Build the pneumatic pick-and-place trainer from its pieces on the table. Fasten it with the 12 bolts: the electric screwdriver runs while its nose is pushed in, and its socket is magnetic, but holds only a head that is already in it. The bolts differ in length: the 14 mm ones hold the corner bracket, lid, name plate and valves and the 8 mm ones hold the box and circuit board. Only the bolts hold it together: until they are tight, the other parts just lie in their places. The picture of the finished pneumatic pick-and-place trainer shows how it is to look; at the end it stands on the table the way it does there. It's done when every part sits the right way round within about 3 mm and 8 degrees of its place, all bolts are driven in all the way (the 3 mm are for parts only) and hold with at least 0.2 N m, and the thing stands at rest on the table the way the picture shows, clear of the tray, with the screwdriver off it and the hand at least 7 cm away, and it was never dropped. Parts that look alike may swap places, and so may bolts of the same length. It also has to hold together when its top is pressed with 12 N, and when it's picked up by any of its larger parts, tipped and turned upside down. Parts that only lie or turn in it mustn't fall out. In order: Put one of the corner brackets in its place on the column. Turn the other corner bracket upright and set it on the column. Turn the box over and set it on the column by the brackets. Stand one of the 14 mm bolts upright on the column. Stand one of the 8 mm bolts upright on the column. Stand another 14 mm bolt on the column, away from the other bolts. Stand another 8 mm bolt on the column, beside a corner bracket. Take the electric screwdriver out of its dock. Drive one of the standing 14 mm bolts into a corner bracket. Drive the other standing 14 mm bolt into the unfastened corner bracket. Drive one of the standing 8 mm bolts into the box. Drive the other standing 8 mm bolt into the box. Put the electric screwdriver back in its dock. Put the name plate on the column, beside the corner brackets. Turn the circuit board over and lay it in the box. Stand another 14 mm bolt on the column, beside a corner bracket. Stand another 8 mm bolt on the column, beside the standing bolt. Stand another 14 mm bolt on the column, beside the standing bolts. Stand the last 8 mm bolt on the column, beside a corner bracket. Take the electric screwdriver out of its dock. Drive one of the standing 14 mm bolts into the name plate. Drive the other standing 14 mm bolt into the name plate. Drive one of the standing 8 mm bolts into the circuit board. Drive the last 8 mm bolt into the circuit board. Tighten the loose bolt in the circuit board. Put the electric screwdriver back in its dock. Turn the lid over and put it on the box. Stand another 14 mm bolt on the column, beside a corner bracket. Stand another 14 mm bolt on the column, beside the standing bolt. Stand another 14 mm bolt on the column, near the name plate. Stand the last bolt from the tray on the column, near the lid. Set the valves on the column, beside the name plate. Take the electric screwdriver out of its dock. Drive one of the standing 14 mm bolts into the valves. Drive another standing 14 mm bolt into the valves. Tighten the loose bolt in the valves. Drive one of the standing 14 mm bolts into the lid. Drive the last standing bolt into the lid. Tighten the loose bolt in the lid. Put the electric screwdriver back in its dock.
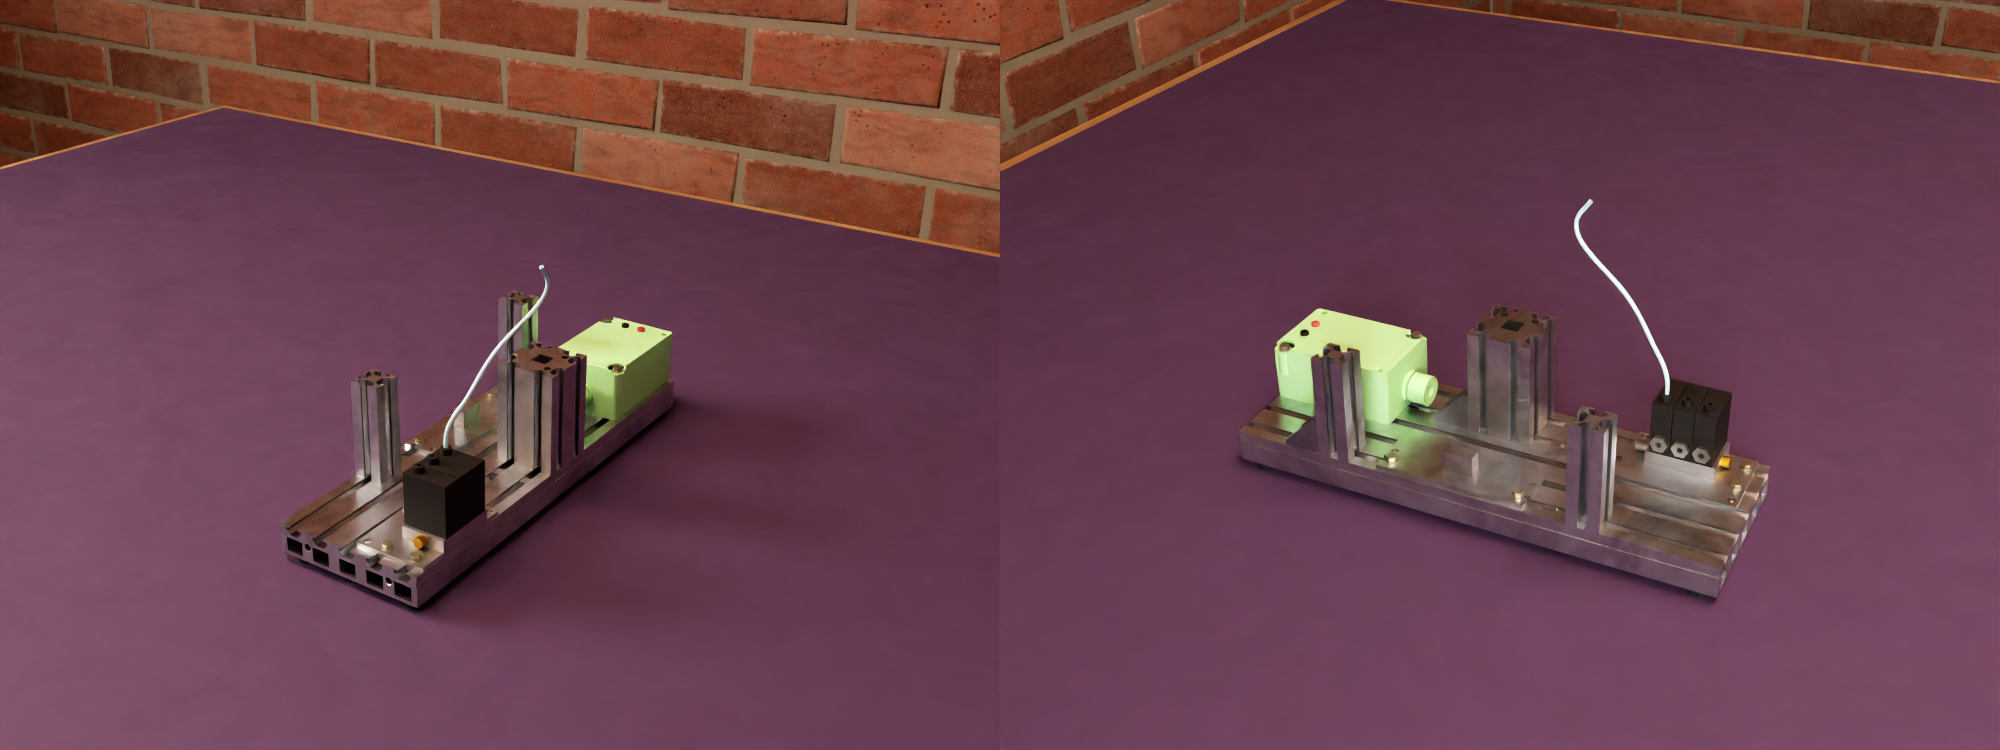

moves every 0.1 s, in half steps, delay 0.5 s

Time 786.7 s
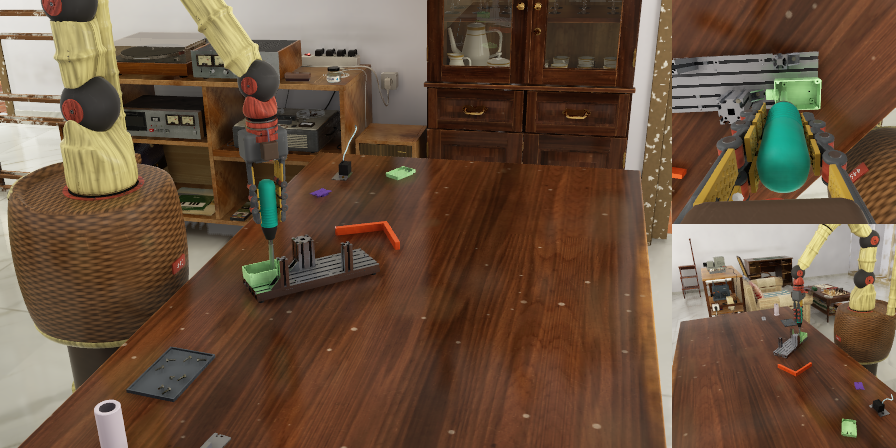C523 R459661646499600499409499459036e393514673

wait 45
R500496500501502498500
hold
R500496500501500498500
hold
R499496502
hold
R496496502
R496496499
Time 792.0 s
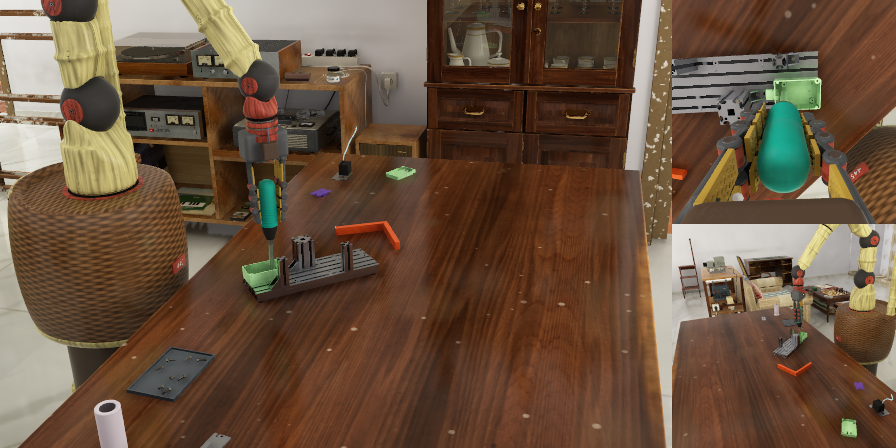C523 R459661646499600499409499459036e393514672

hold
R497496498
R498496499
hold
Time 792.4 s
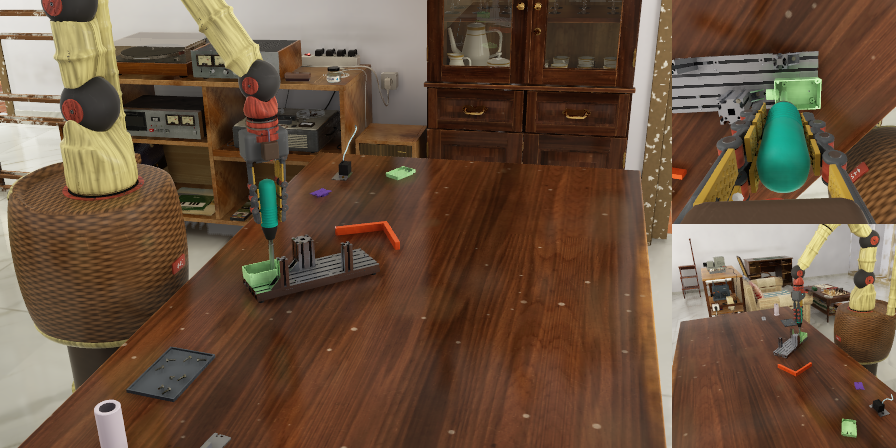C523 R459661646499600499409499459036e393514673

R500496500
hold
hold
hold
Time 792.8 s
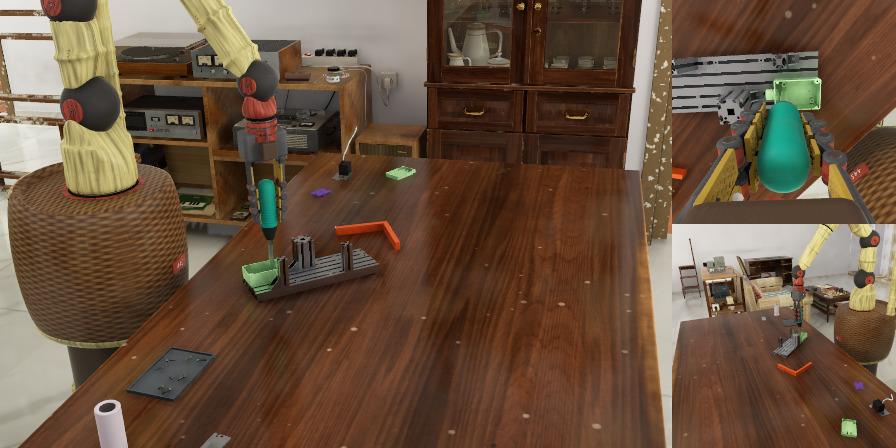C523 R458661646500600500409500459036e392514672

hold
hold
hold
hold
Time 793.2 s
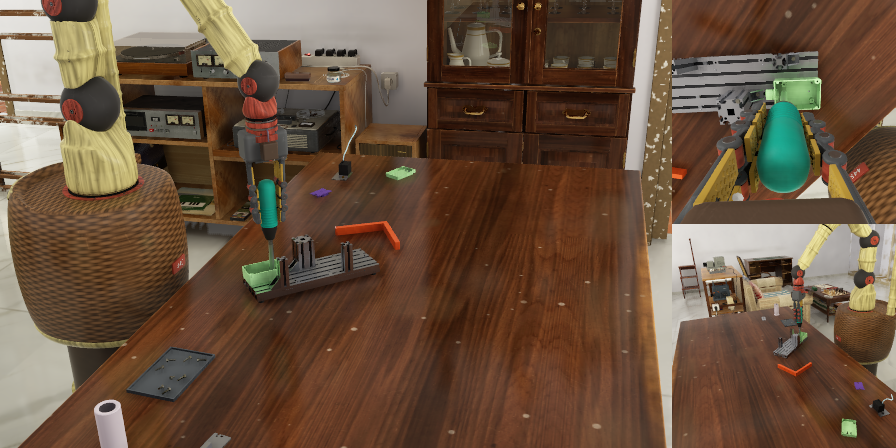C523 R459661646499600499409499459036e393514672

hold
hold
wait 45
R499498502
R499502502
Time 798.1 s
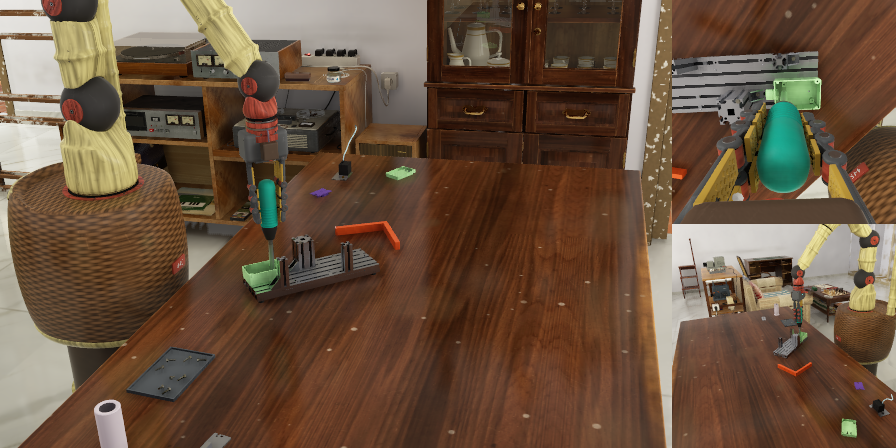C523 R459661646499600499409499459036e393514672

R497504501
R498506499
R498506499
hold
R497506501
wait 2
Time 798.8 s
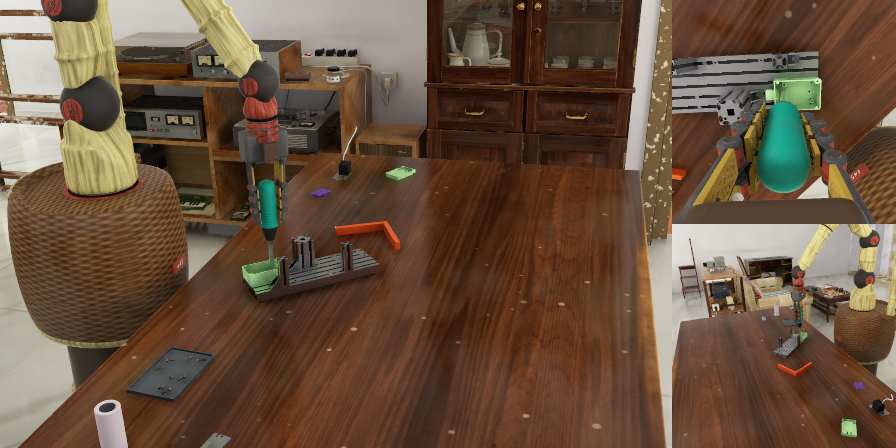C523 R459662646499600499409499459036e393514672

R497506501
hold
hold
R497506501
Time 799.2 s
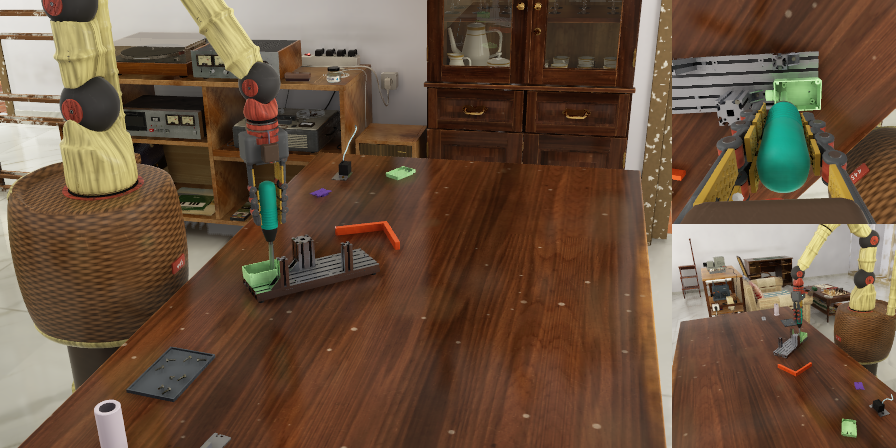C523 R459662646499600499409499459036e394515672

hold
hold
hold
hold
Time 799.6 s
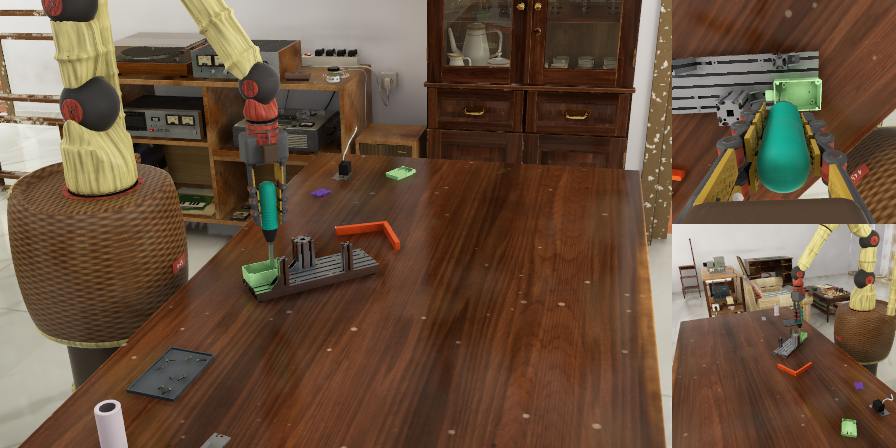C523 R459662646499600499409499459036e394515672

hold
hold
hold
R497506501
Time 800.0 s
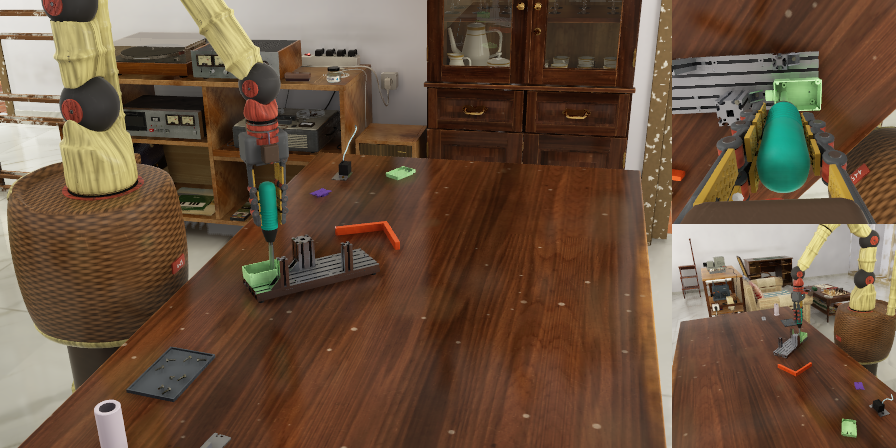C523 R459662646499600499409499459036e394515672

hold
hold
R497506501
hold
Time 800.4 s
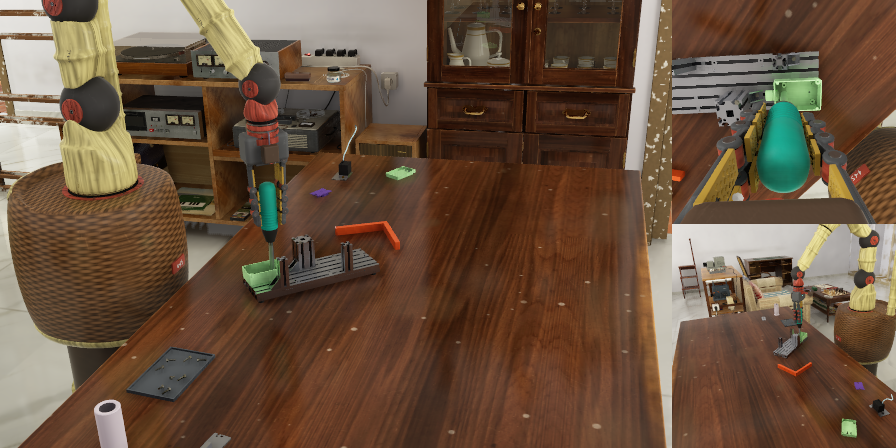C523 R459662646499600499409499459036e394515672

R497508501
hold
hold
hold
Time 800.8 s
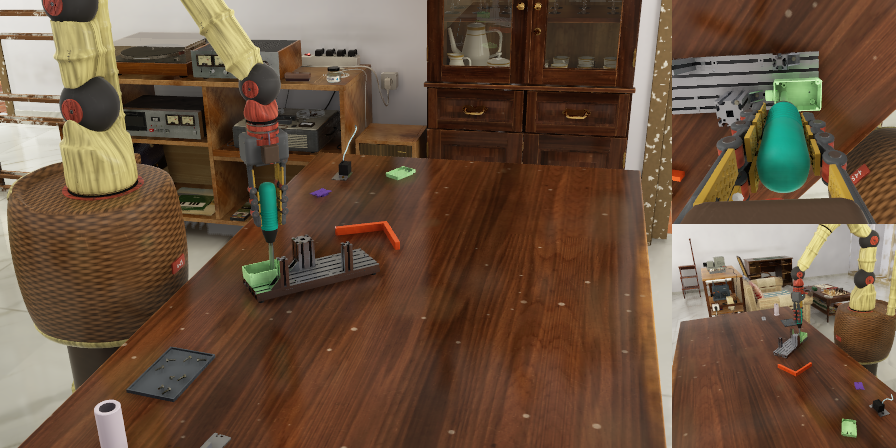C523 R459663646499600499409499459036e394515672

R497506501
hold
hold
hold
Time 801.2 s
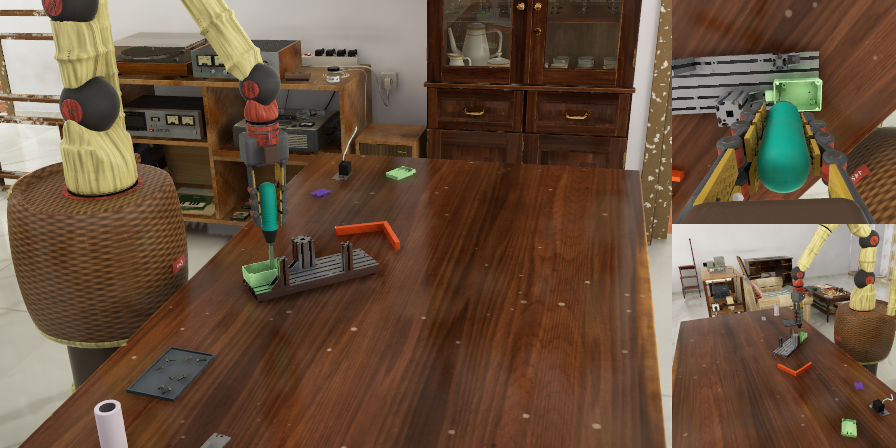C523 R459663646499600499409499459036e395515672

hold
R497504501
R496490502
R498474503
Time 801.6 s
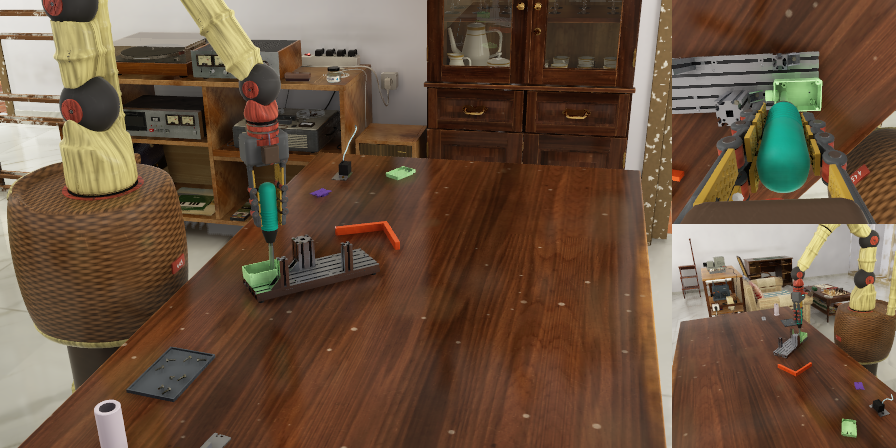C523 R459663646499600499409499459036e395515672

R499458502
R502444501
R511440505501500503500
R529444510500500507500
R557444516499500516500
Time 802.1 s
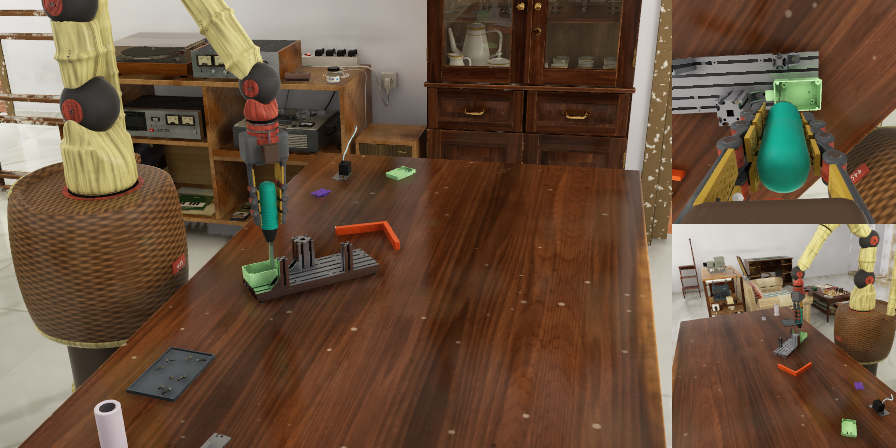C523 R459661646499600499409499459036e393514673

R576446519500500522500
R579458519500500519500
R567478518499500512500
R542496513499500504500
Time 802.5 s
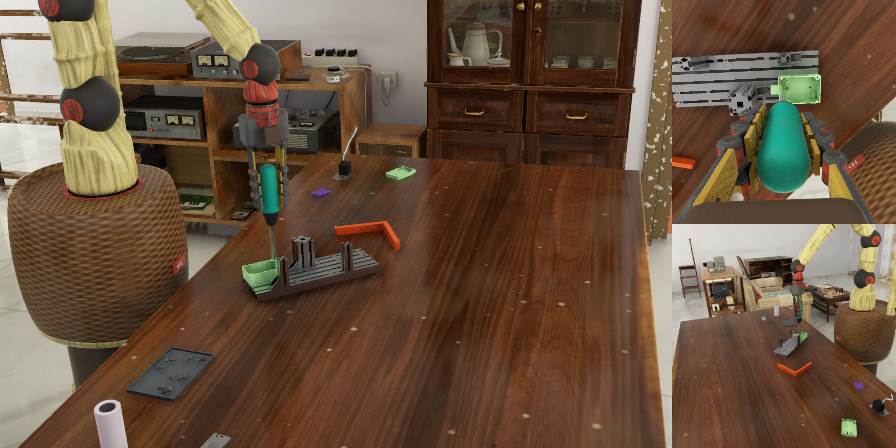C523 R463649648497600499409497459036e389511675

R521508509
R506506502
R501500498500500500500
hold
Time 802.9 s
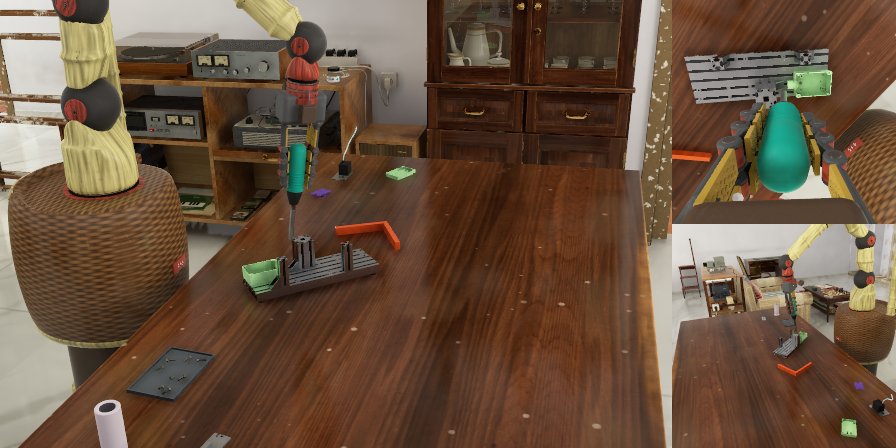C523 R479643652484599499410485459036e403515674

hold
hold
hold
hold
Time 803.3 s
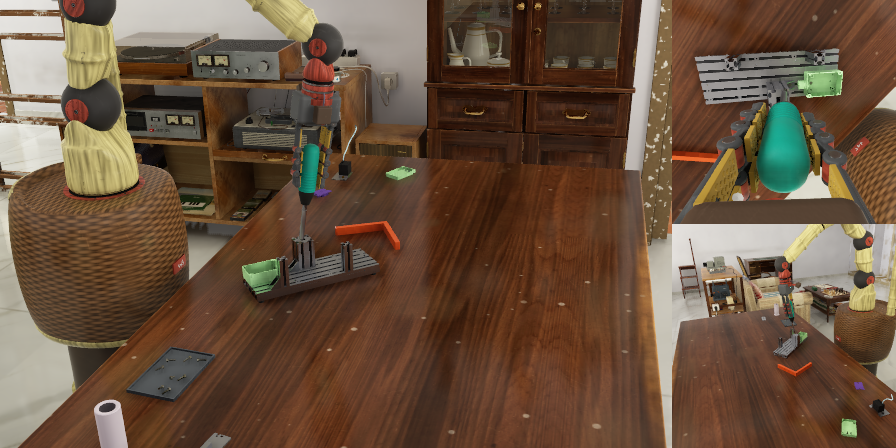C523 R480645652484599499410485459036e406516674

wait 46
R497496498
R495498497
hold
hold
R497494498
hold
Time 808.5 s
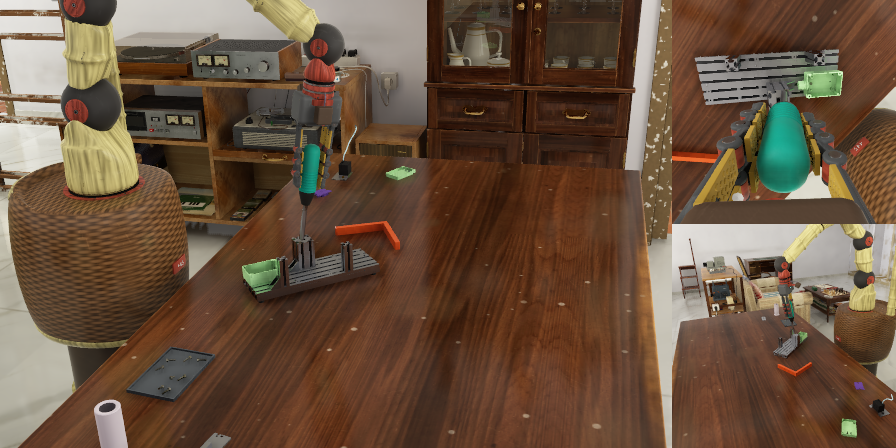C523 R480645652484599499410485459036e407516674

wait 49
R498496496
hold
R497498498
R497498498
R497500498
hold
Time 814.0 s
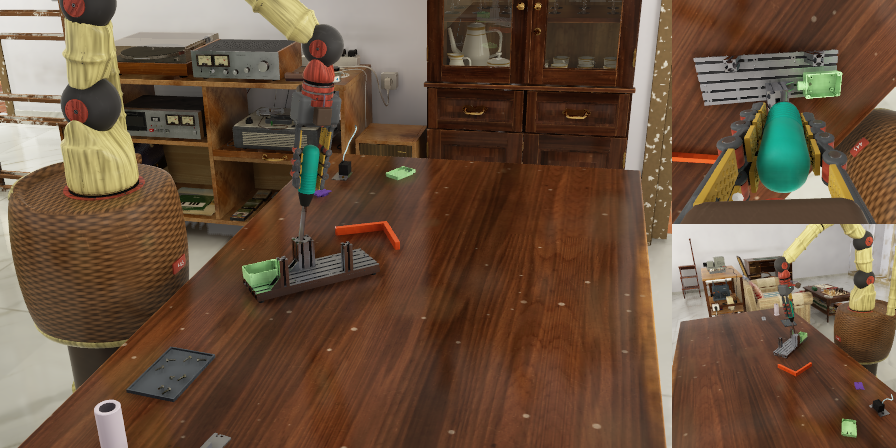C523 R480645652484599499410485459036e407516674

R497498498
R495498497
hold
R498494499
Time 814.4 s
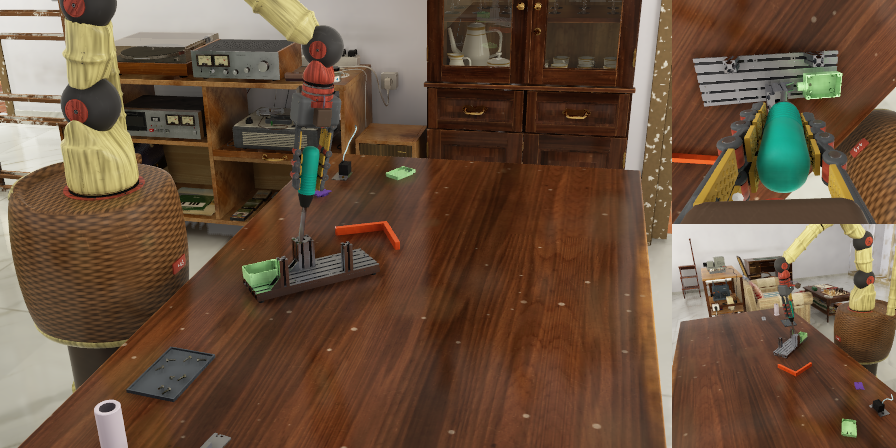C523 R480646651484599499410485459036e407517674

R498494499
hold
hold
hold
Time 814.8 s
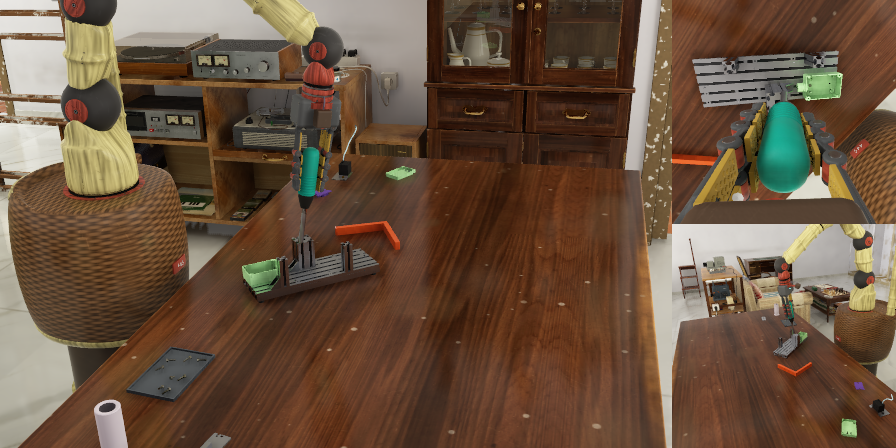C523 R480646651484599499410485459036e407517674

hold
hold
hold
hold
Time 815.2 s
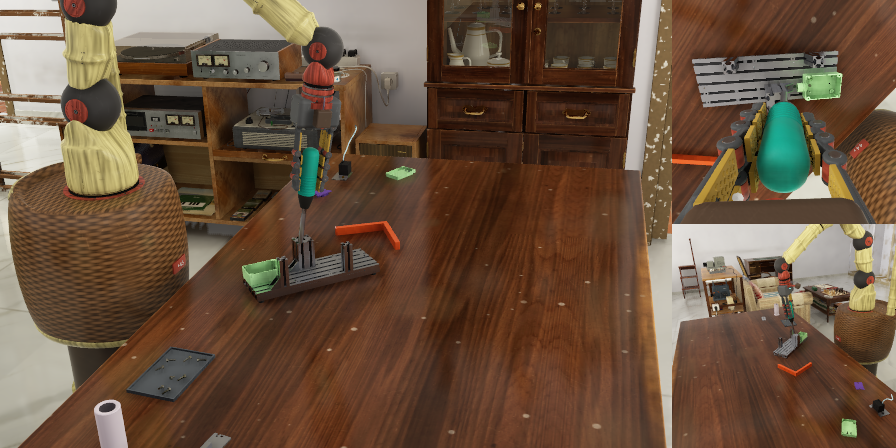C523 R480646651484599499410485459036e407517674

hold
hold
hold
hold
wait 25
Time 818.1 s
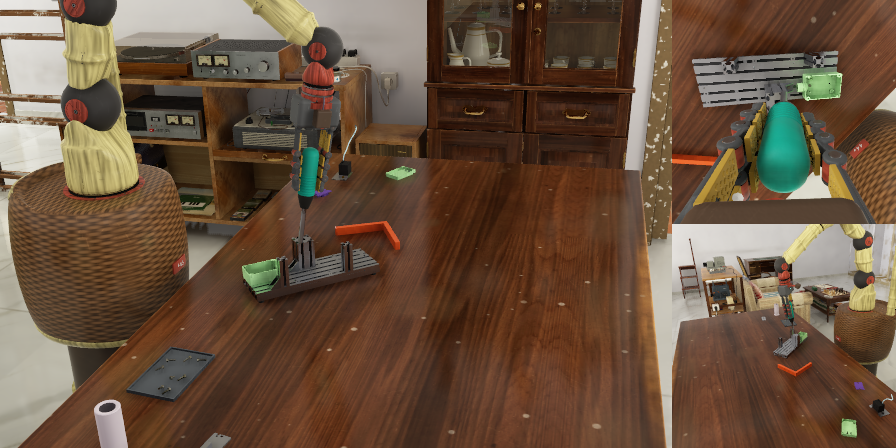C523 R480646651484599499410485459036e407517674

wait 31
R497496498
R496498499
R496500499499500502500
R496500499
R494500498
R485498497502500494500
R476494496503500485500
R469494496502500479500
R468496498500500478500
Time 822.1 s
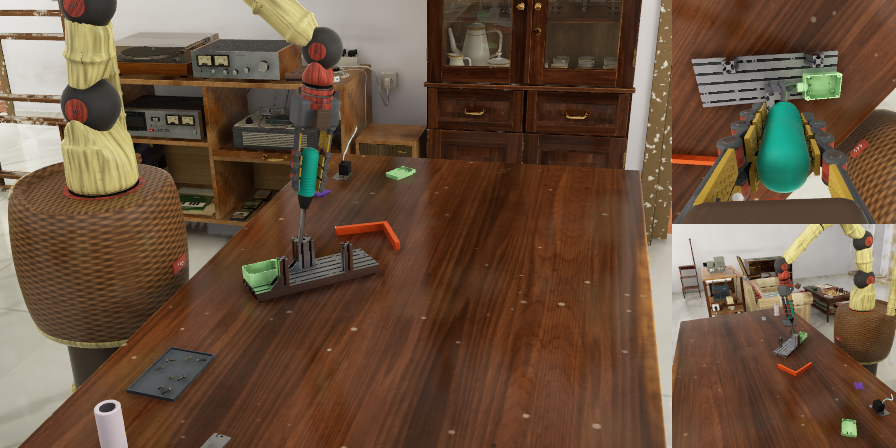C523 R480646651484599499410484459036e407517674

R478496497500488486500
R489496498501472496500
R498498496501462503500
R499498497499460504500
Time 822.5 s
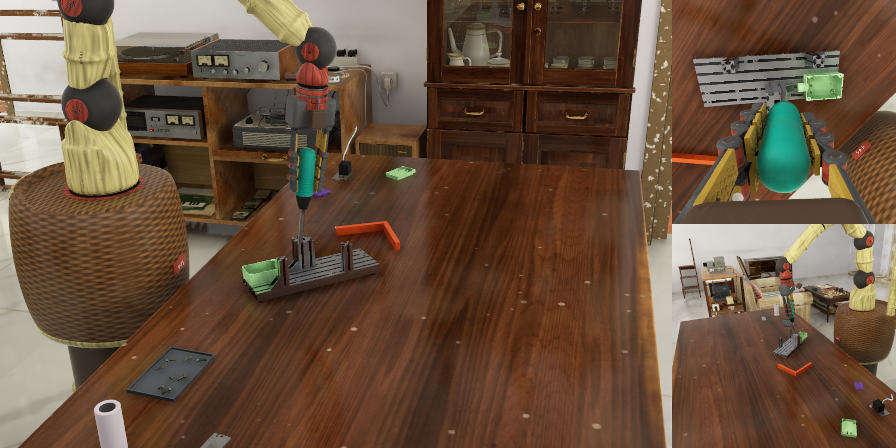C523 R476646651493600500409494459036e399514675

R496498499499458502500
R494496498498458499500
R494496498500458500500
R497496498499460502500
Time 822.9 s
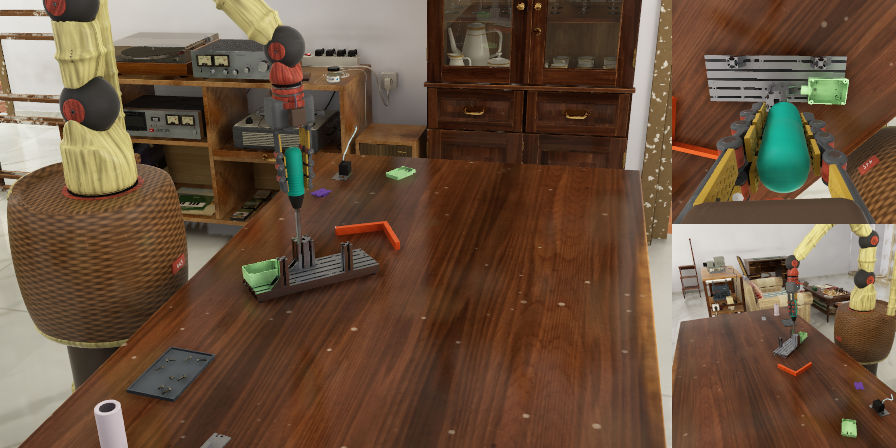C523 R473646651501600500415501448036e394512675

R498496499499460502500
R497496498499460502500
R497496498499460502500
R497496498499460502500
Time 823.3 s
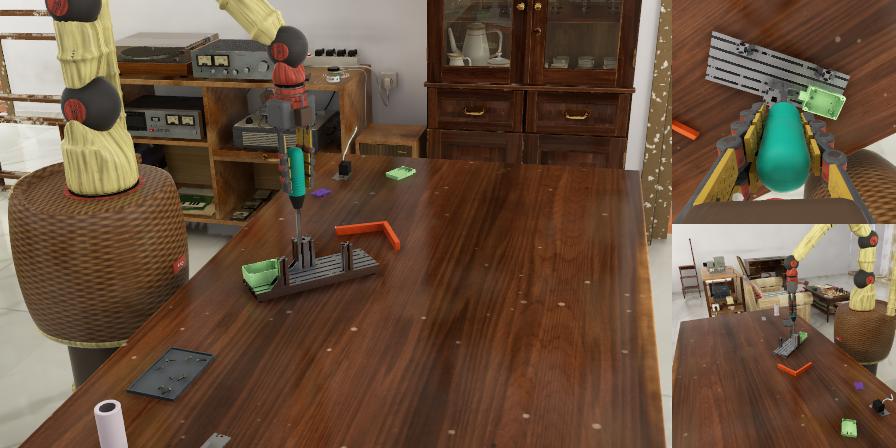C523 R473646651501600500434501425036e393512676

R496498499499458502500
R496496499499458502500
R497496498499460502500
R497498498499460502500
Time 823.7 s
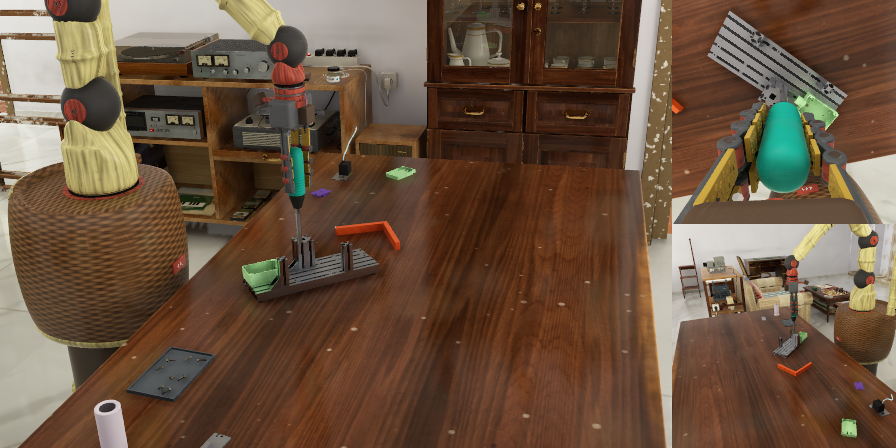C523 R473646652501600500461501408036e393512676

R497498498499460502500
R497498498499460502500
R497496498499460502500
R497496498499460502500
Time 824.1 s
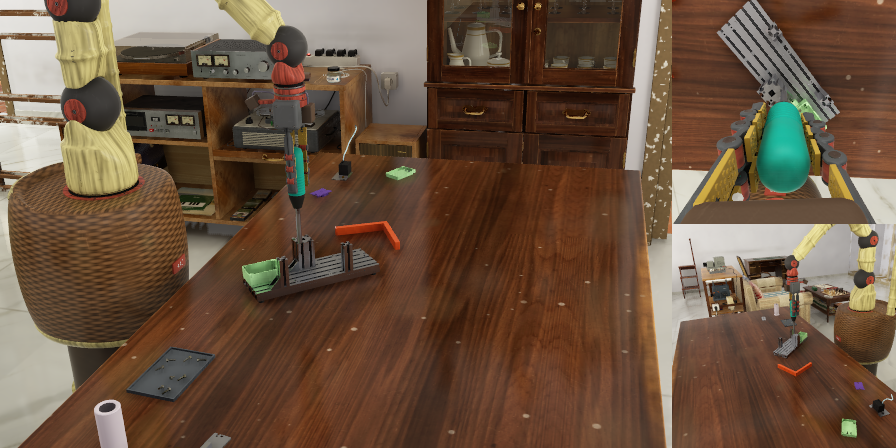C523 R473646652501600500486500401036e393512676

R497496498499470502500
R497498498
hold
hold
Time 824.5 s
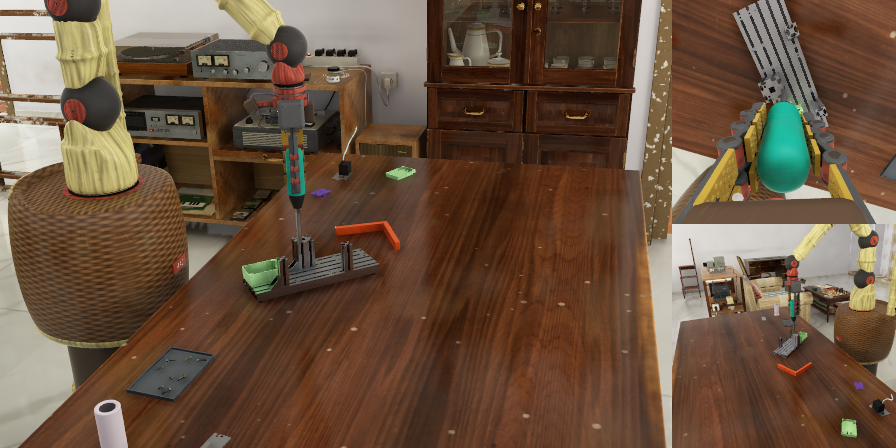C523 R473646652501600500519500402036e393512676

hold
hold
hold
hold
